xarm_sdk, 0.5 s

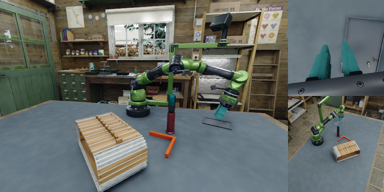R 134 476 75, -3 -31 -95, -100 9 0, 24. Camera 864 198 366, -95 -17 -26, -18 98 0
arm.set_servo_cartesian([134.5, 475.8, 75.4, 179.8, -18.4, -95.3])
arm.set_gripper_position(218)

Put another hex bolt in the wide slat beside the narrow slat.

arm.set_servo_cartesian([77.6, 545.4, 45.0, 180.0, -2.6, -105.1])
